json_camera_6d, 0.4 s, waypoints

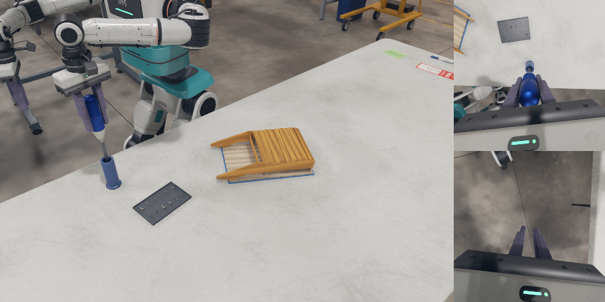R -707 -162 1275, 0 78 63, 31 60 -74, 22. L -358 -78 1003, 2 77 64, -66 48 -57, 37. Base. Camera 809, 0 -77 -63
{"right": {"position": [-0.707, -0.162, 1.275], "rotation": [0.949, -0.199, 0.243, 0.314, 0.598, -0.737], "gripper": 0.022}, "left": {"position": [-0.358, -0.078, 1.003], "rotation": [0.748, 0.413, -0.520, -0.664, 0.484, -0.570], "gripper": 0.037}, "base": [0.000, 0.000, 0.000]}

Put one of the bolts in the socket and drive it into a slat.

{"right": {"position": [-0.707, -0.163, 1.275], "rotation": [0.949, -0.199, 0.243, 0.314, 0.598, -0.738], "gripper": 0.022}, "left": {"position": [-0.358, -0.111, 0.976], "rotation": [0.747, 0.412, -0.521, -0.664, 0.484, -0.570], "gripper": 0.027}, "base": [0.000, 0.000, 0.000]}
